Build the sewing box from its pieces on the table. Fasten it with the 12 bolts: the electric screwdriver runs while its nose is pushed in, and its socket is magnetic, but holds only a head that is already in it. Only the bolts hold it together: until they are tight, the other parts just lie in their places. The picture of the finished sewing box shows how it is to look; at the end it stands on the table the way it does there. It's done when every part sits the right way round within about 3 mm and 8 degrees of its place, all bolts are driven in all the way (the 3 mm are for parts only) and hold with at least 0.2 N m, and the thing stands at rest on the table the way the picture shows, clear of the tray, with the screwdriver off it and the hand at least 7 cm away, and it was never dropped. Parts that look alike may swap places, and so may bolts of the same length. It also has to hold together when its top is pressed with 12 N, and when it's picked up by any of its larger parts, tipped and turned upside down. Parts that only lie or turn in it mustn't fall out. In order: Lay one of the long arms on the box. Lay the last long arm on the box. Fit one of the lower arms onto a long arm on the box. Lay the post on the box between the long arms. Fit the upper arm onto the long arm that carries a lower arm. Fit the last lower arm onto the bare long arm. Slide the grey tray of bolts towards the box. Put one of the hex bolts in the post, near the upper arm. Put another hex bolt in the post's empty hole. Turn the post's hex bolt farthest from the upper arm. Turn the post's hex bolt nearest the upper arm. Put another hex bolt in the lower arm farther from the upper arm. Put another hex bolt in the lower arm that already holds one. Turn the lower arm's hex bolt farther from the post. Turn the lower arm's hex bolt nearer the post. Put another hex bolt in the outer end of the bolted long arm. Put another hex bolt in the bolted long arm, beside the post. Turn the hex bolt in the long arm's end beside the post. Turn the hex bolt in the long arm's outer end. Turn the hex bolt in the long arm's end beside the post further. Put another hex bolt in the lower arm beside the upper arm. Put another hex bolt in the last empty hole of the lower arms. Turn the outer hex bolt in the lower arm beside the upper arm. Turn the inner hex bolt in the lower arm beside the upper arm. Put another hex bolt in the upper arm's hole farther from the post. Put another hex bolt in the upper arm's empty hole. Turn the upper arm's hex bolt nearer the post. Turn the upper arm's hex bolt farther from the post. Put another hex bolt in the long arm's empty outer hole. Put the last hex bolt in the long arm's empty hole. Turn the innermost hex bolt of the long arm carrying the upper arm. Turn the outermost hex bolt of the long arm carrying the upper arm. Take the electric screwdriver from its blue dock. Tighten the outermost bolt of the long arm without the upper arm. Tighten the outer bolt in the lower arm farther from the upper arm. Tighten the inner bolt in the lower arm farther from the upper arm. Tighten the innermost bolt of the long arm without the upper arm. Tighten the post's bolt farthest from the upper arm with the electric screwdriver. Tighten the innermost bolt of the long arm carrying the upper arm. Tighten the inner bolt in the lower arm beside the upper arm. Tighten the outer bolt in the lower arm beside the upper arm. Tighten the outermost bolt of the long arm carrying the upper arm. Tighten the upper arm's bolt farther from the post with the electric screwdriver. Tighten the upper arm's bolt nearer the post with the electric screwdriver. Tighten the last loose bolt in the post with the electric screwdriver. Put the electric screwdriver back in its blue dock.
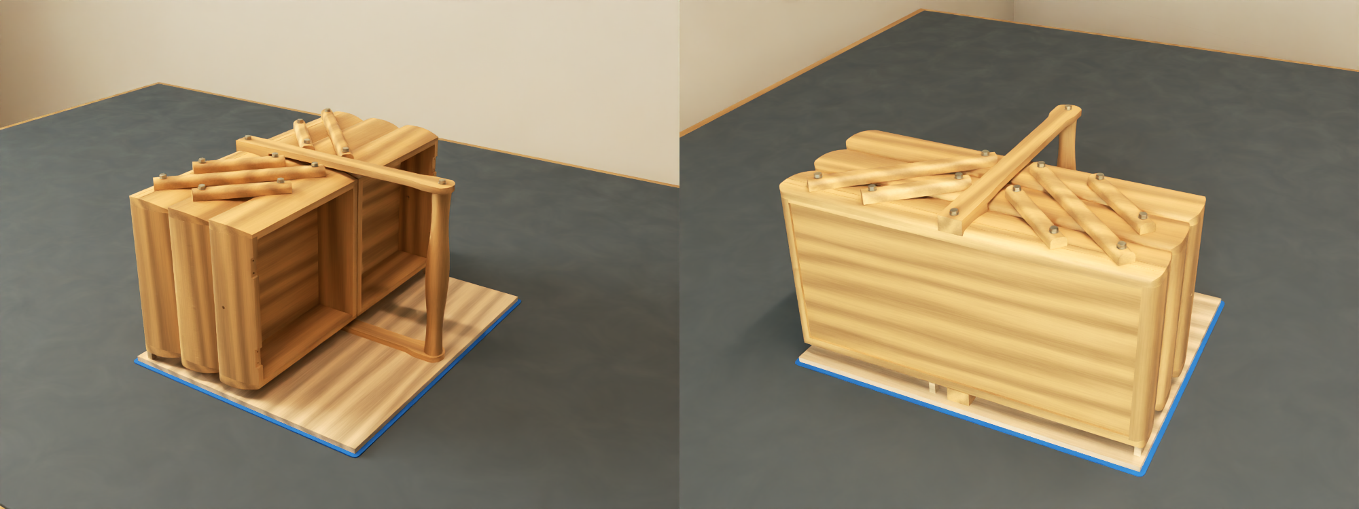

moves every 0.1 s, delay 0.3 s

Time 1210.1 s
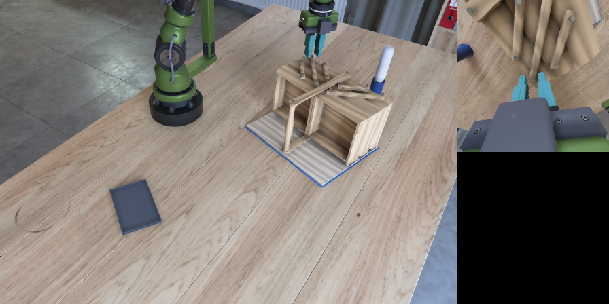C544 R563646509500600501404500472020e489567503

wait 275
R500498500
R500494500
R500488500500499500500
R501482501500496500500
R502482502500492500505
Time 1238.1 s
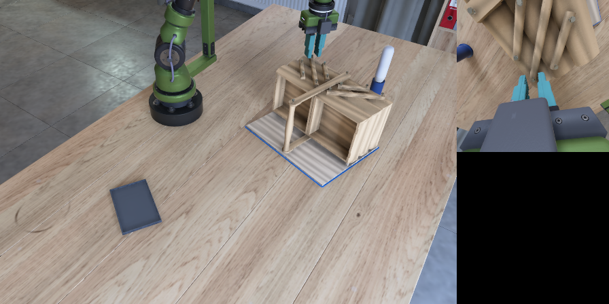C544 R563646509500600501404500472020e489567503

R504490503500487500500
R505497504500483500509
R504500504500481500500
R504499504500481500513
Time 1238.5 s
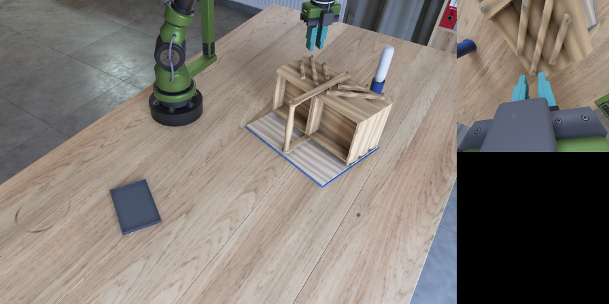C544 R563640509500600500406500466020e488566503

R504499505500481500500
R505499505500481500504
R505499505500481500500
R504500505500481500503
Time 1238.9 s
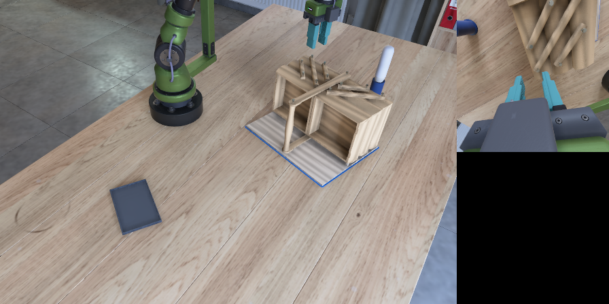C544 R565639511500600501418500443033e489567503

R504500504500481500500
R505499504500481500504
R505499505500481500500
R505500505500481500504
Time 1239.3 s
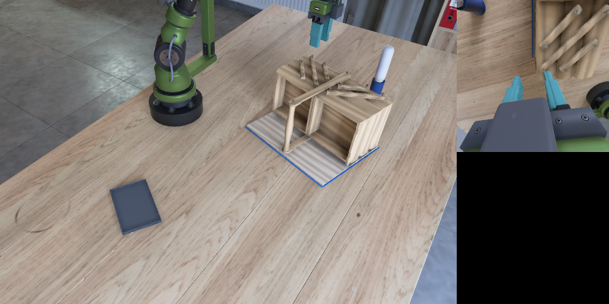C544 R567638513499600500438500422040e491568503

R504500505500481500500
R504500505500481500504
R505499505500481500500
R505499504499481500500
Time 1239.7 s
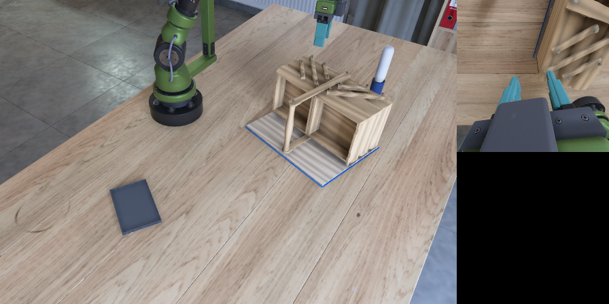C544 R569638515499600500462500407048e494569502

R505500503499481501500
R505500504499482501505
R504500504499482501500
R505500504499481501500
